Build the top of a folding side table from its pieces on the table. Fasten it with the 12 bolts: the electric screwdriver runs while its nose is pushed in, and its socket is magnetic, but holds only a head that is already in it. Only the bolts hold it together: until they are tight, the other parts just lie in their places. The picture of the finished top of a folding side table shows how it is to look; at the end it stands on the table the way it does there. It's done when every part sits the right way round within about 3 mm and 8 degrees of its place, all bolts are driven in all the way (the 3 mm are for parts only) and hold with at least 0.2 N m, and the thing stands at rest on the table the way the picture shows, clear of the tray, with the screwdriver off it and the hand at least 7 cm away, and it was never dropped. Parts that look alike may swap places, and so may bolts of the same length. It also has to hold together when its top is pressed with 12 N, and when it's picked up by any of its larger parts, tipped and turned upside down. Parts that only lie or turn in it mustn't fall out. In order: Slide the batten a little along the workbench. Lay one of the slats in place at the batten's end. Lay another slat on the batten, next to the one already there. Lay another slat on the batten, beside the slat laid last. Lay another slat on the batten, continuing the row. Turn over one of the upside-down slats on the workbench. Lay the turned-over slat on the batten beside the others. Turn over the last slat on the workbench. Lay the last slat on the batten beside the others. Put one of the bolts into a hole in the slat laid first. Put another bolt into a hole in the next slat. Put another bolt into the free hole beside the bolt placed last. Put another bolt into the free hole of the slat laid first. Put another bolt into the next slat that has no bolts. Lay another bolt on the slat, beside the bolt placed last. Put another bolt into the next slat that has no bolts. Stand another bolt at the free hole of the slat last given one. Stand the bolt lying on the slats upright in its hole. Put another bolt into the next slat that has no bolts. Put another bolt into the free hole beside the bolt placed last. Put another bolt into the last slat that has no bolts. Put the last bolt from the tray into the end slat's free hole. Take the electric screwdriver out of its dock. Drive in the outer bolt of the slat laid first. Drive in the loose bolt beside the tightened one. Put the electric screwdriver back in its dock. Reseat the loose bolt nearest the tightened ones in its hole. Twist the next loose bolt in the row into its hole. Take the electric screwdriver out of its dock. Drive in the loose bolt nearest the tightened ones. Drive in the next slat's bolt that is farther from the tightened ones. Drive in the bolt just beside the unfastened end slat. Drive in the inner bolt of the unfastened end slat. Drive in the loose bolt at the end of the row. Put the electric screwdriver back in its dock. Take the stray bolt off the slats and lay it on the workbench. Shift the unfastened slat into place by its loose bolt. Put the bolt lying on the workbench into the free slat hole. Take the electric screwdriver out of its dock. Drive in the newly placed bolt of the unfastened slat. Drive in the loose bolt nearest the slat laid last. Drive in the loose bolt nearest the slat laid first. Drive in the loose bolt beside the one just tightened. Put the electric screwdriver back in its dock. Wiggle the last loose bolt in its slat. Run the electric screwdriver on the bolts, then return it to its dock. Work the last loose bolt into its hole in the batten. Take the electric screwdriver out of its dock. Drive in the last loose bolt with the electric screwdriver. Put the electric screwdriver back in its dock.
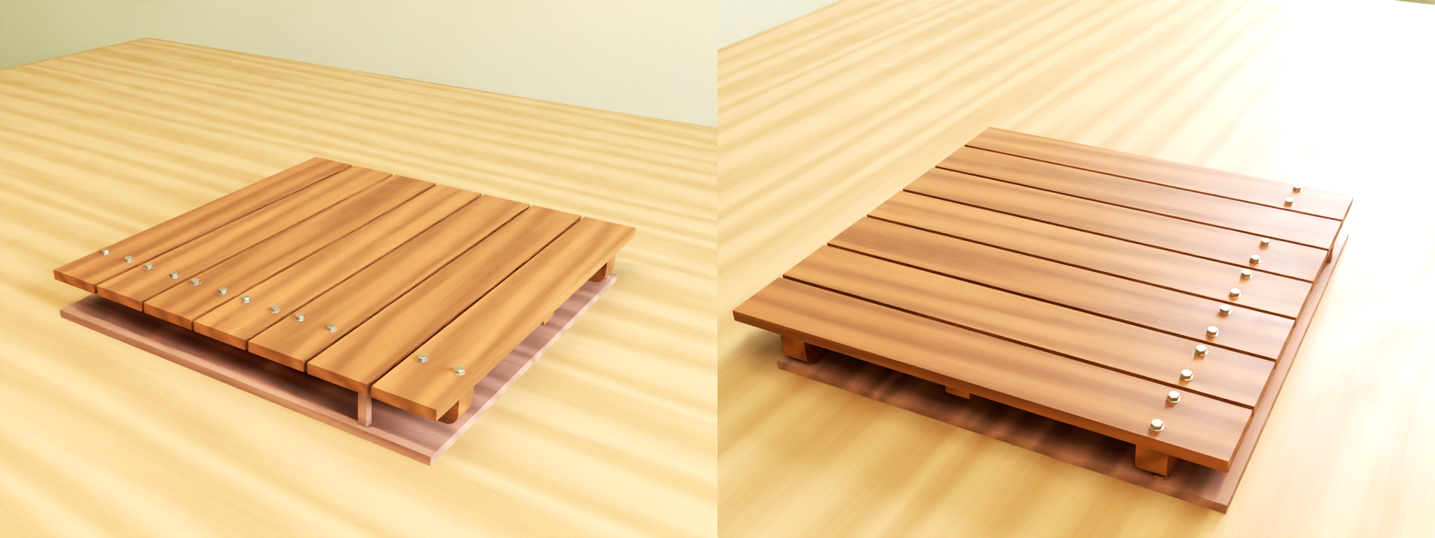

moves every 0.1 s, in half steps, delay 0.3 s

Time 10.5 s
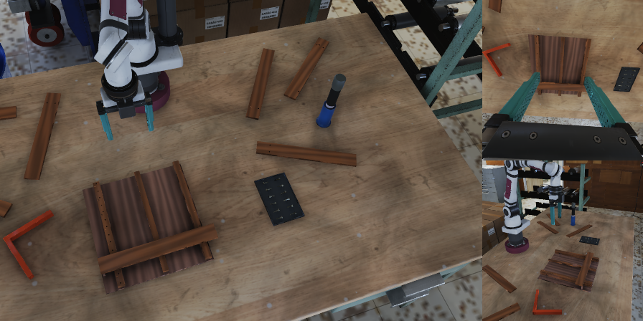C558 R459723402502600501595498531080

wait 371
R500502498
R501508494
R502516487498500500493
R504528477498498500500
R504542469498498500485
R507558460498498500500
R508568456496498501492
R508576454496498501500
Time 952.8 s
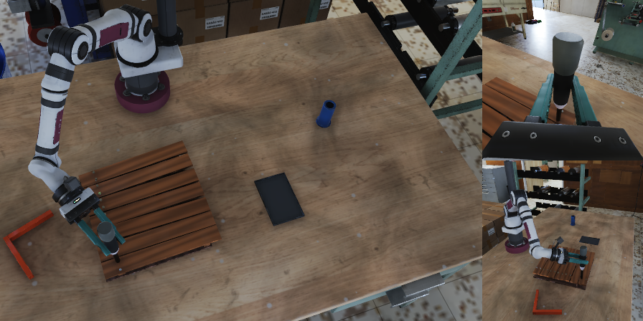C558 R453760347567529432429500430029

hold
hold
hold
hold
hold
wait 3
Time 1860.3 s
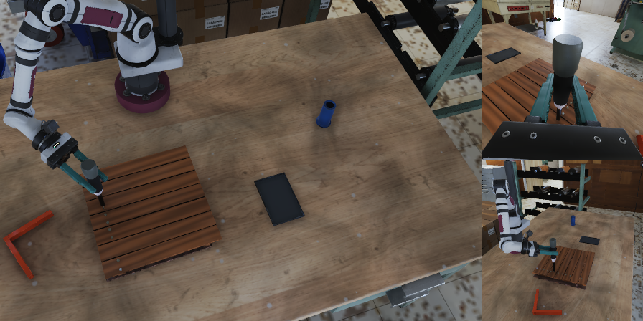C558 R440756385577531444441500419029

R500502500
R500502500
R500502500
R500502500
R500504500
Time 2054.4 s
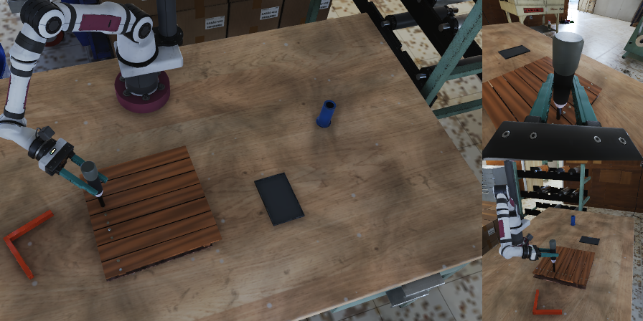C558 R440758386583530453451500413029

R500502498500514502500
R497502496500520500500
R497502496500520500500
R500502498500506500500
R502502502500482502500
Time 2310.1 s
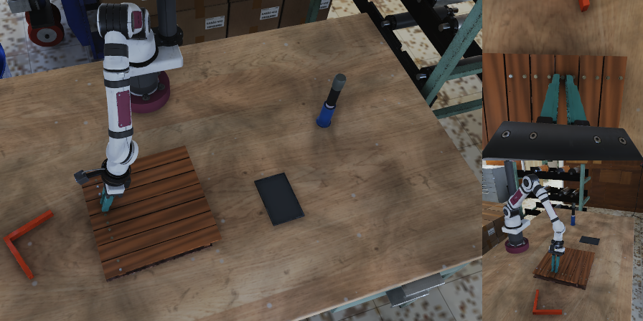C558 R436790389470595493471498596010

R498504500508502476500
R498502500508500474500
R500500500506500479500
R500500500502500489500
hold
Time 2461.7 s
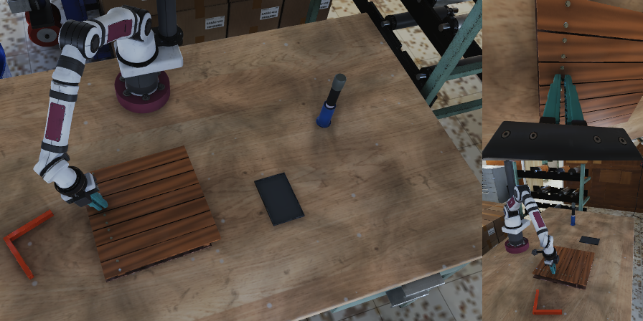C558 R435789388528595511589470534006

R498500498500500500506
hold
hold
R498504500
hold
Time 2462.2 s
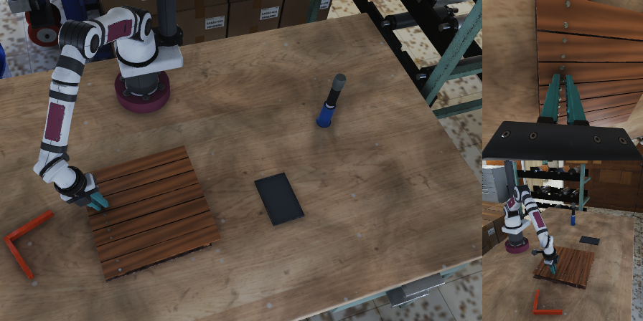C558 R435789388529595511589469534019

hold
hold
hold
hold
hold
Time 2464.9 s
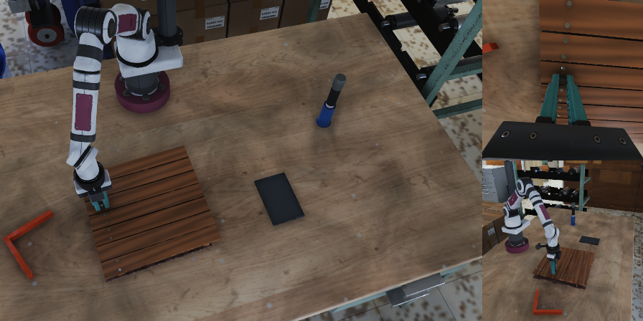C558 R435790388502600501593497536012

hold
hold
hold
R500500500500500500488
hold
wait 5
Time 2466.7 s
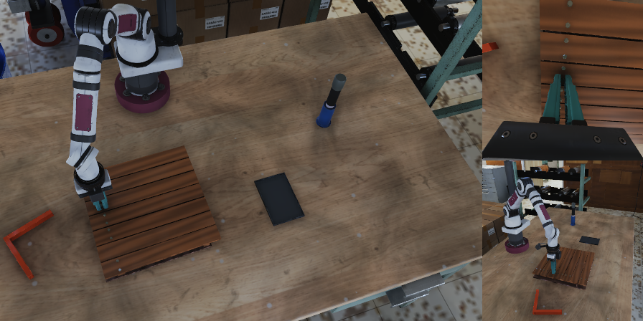C558 R435790388502600501593497536006

R500502500499500504500
R500504500499500504500
R500504500497500505500
R500504500497500507500
hold
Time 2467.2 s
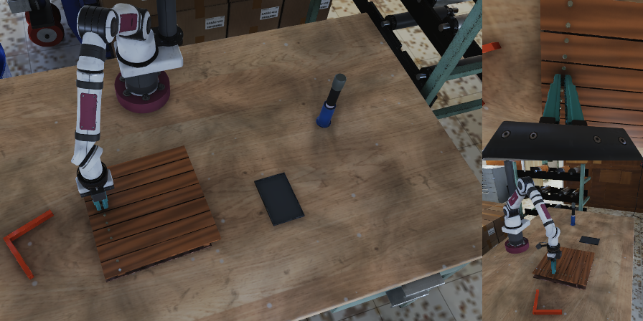C558 R435790388498600499593502536006

R500506502499500504500
R500506502499500504500
R500506502499500506500
R500508500497500507500
R500508500497500507500
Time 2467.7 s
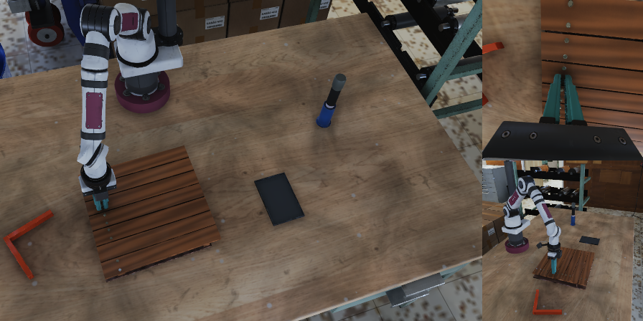C558 R435790387493600497593508536006

R500510500499500506500
R500510502497500507500
R500510502497500507500
R500510502499500506500
R500510502499500506500
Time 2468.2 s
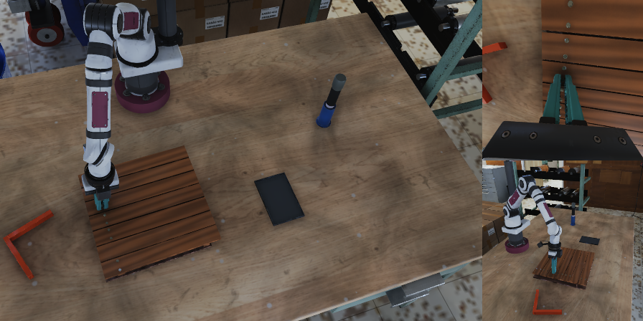C558 R434790387488599496593512536006

R500510502497500507500
R500510502497500507500
R500512502499498506500
R500512502499498506500
R500512502497500507500
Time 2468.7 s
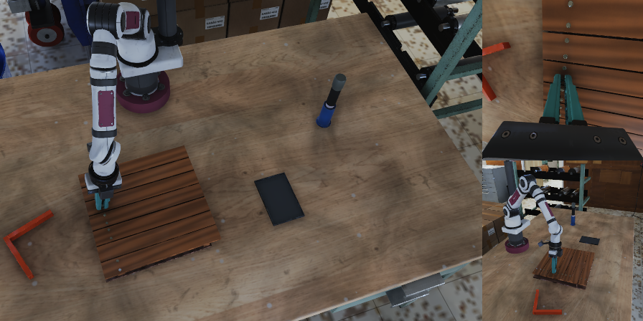C558 R434789387483598493592518535006

R500512502497500507500
R500512502499500506500
hold
hold
R500512502500500502500
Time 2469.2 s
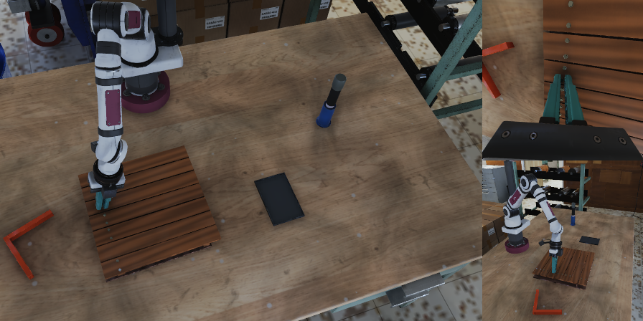C558 R434789387478597491591524534006

hold
hold
R500512502500500500500
hold
hold
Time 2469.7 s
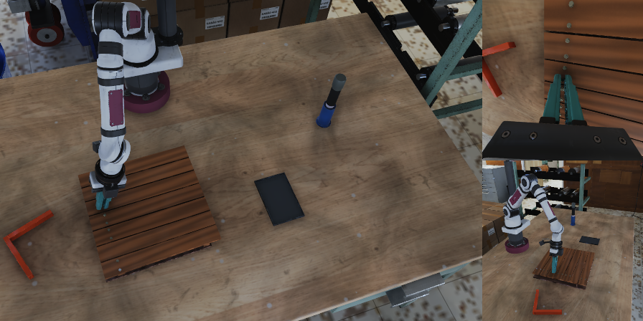C558 R434789387476597491590525535006

R500508502
R500506502
R500504502
R500502502
hold
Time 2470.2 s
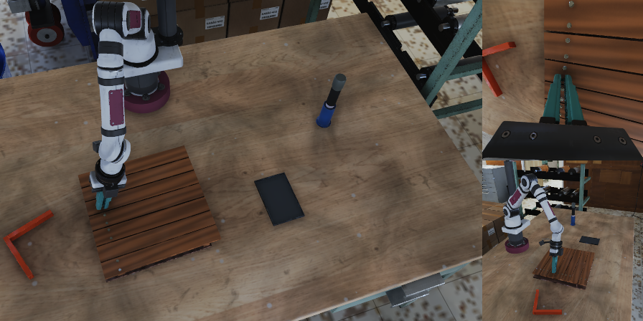C558 R434789387476597491590526535006

hold
hold
hold
R500502502502500500514
R500502502502500500506
hold
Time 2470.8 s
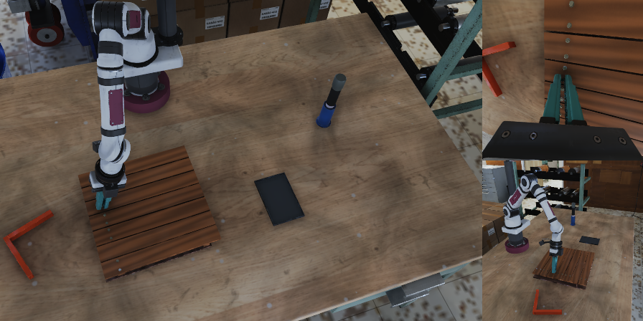C558 R434789387476597490590525535006

hold
hold
hold
hold
R500504502500500500500
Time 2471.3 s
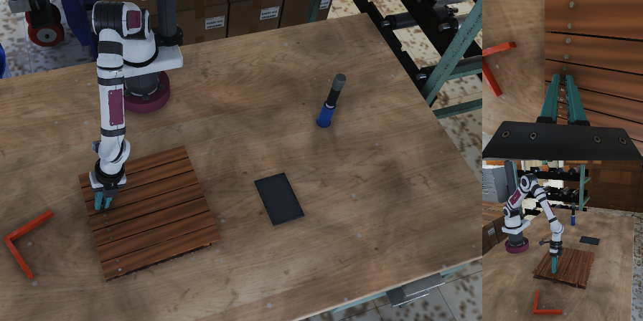C558 R434789387476597491590525535011

hold
hold
hold
R500502502502500498500
R500502502505500493500
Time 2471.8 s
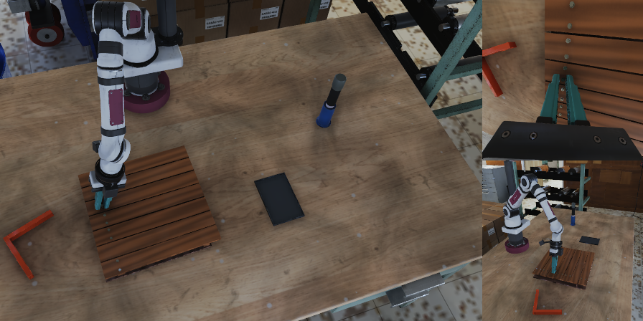C558 R434789387476597491590526535011

R500500502506500487500
R500500502507500482500
R500500500507500481500
R500500500508500478500
R500500498507500481500
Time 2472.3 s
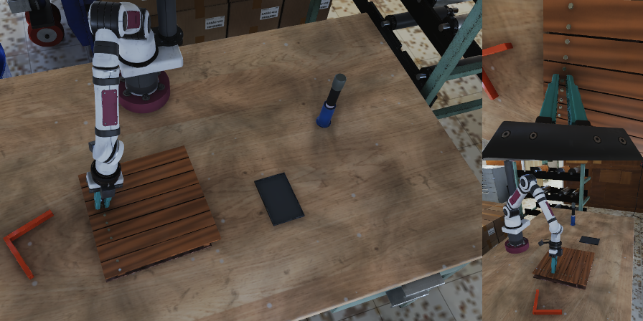C558 R434789388485599495592516536012

hold
R500500500
hold
hold
hold
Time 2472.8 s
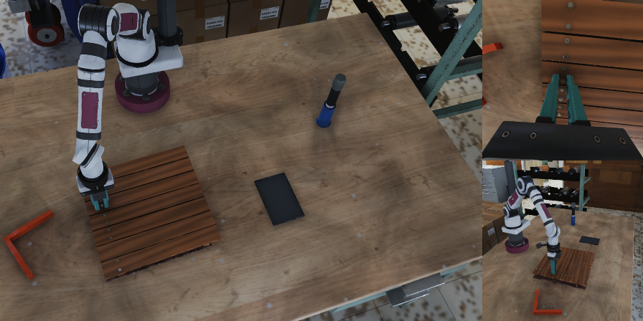C558 R434789388497600499593503536012

R500500500500500498500
R500500500501500496500
R500502500503500493500
R500504500503500493500
R500504500501500496500
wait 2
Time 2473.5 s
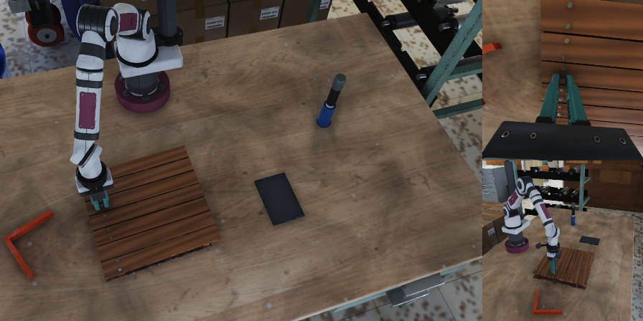C558 R435789388501600500593499536012

hold
hold
hold
hold
hold
R500500500500500500488
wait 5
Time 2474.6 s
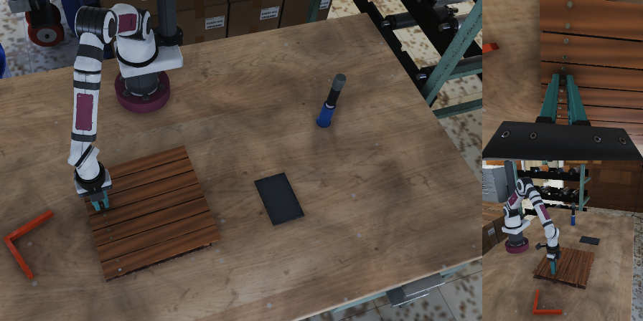C558 R435790388502600501593498536007

hold
hold
hold
hold
hold
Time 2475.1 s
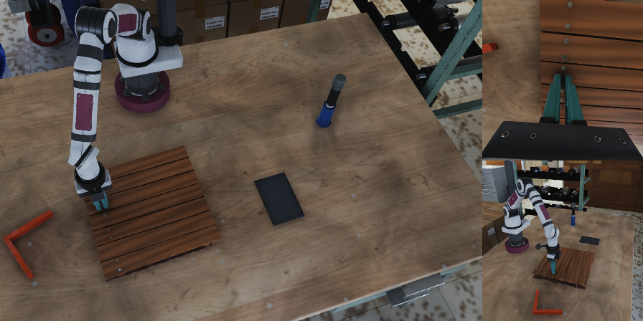C558 R435790388502600501593498536006

hold
hold
R500500500502500498500
R500502500501500496500
R500502500501500496500
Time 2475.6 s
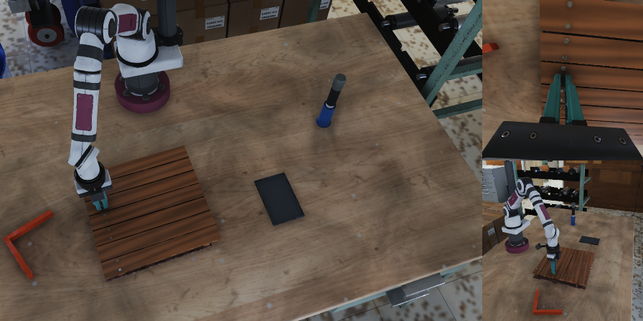C558 R435790388502600501593498536006

R500502500501500496500
R500502500501500494500
R500504500501500494500
R500504500501500496500
R500504500501500496500
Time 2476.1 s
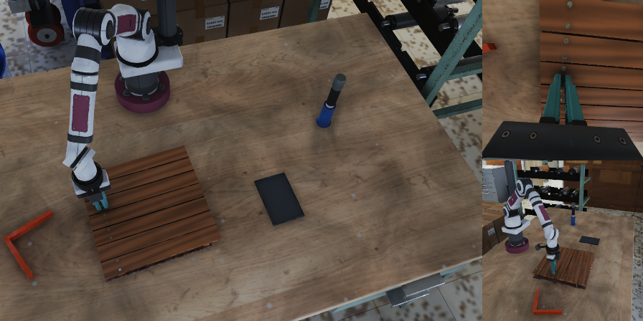C558 R435790388507600503593493536006

R500504498503500495500
R500506498503500495500
R500506498501502494500
R500506498501500494500
R500508498503500493500
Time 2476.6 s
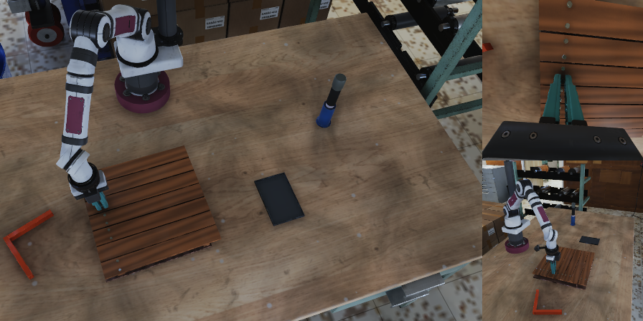C558 R435790388511599505593488536006

R500508498503500493500
R500510500501500494500
R500510500501500494500
R500510500503500493500
R500510500503500493500
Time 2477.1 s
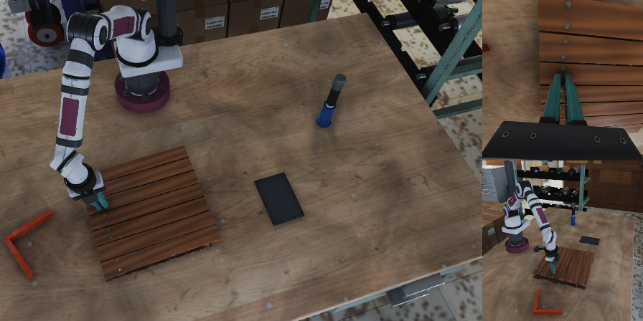C558 R435790388516598506592482535006

R498510500503500493500
R498510500503500493500
R498510500503500493500
hold
R500510498501500496500
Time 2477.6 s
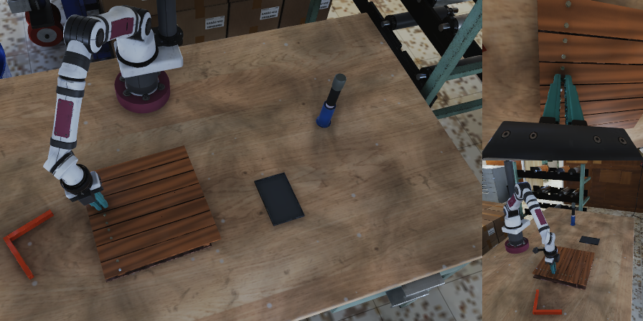C558 R435789388521597508591477535006

R498510498503500493500
R498510498503500493500
R498512500501500494500
hold
hold
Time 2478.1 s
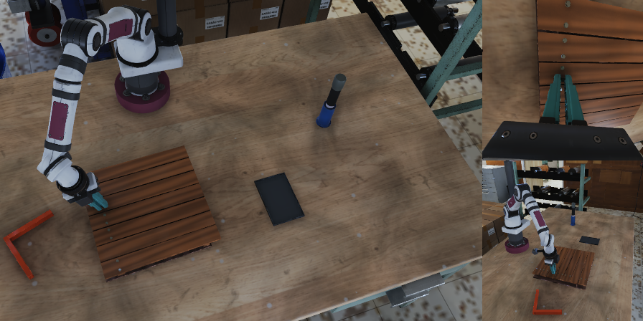C558 R435789388526596511590472534006

hold
hold
R498512498500500500500
hold
hold
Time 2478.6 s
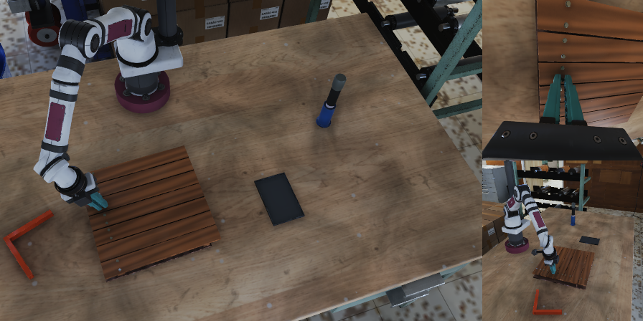C558 R435789388528595511589470534006

hold
hold
R498510498
R498508500
R498506500
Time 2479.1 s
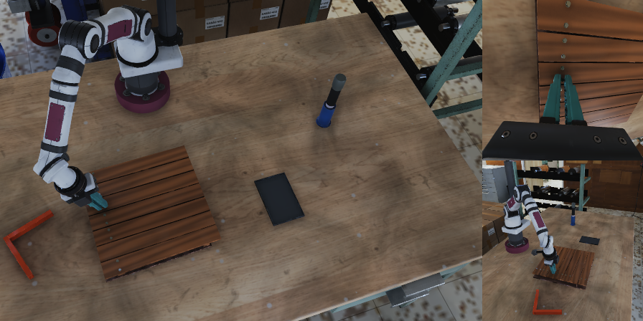C558 R435789388528595511589470534006

R498504500
R498502500
hold
hold
hold
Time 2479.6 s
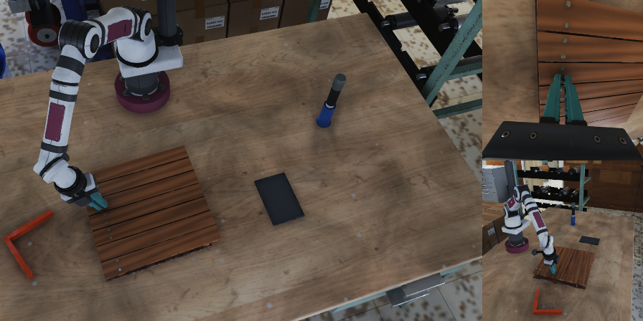C558 R435789388528595511589470534006

hold
R498502500500500502514
R498502500500500502506
hold
hold
hold
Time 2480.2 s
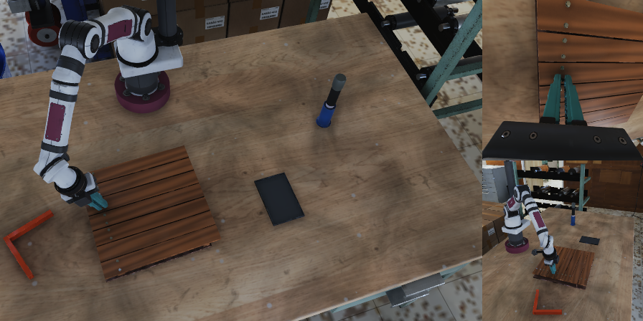C558 R435789388528595511589470534009

hold
hold
hold
hold
hold
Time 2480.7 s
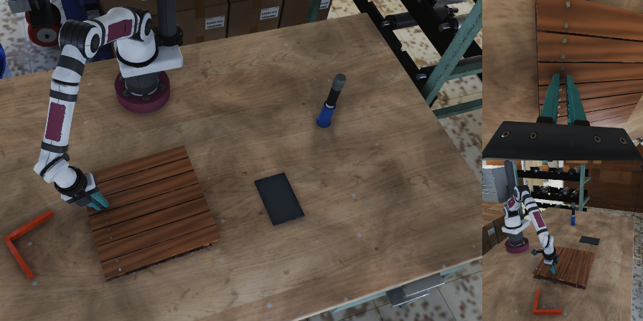C558 R435789388528595511589470534011

R498502498498500502500
R498500498497500507500
R498500500494500513500
R500500500493500519500
R500498500492500522500
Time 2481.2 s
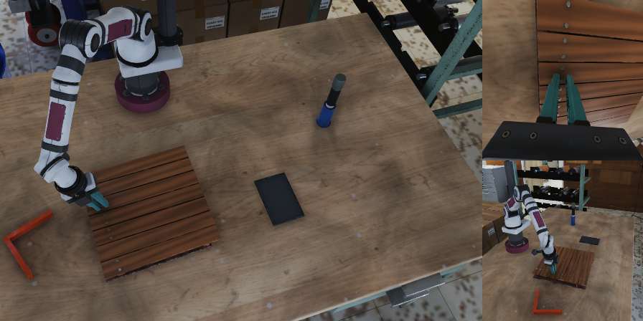C558 R435789388526596510590472535012

R500500500492500522500
R500500498493500518500
hold
hold
hold
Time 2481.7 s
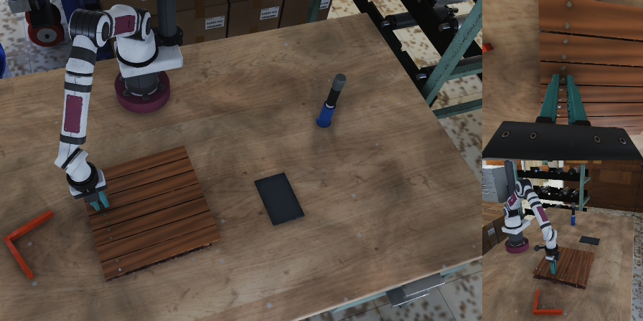C558 R435789388508600503593491536012

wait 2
R500502502500500502500
R500502502499500506500
R500502500497500507500
R500502500497500507500
R500502500499500504500
R500502500
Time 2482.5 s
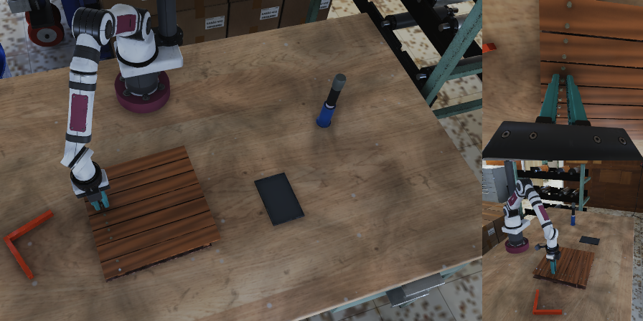C558 R435789388505600502593495536012

hold
hold
hold
hold
hold
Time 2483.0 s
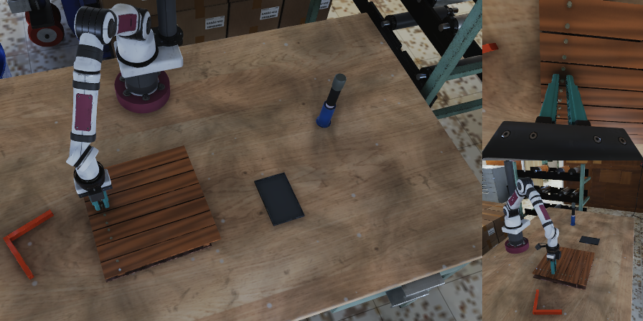C558 R435790388503600501593497536012

hold
R500500500500500500488
hold
hold
R500500500
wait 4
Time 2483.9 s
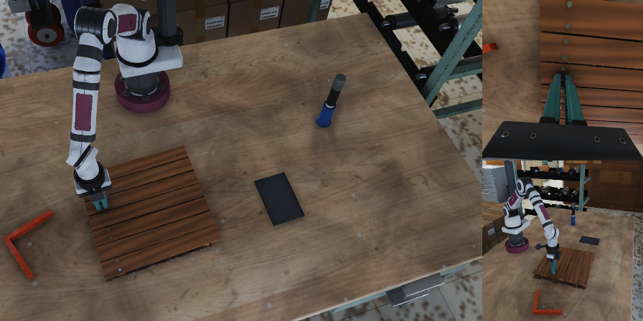C558 R435790388503600501593497536006

hold
hold
hold
R500500500498500502500
R500500500499500504500
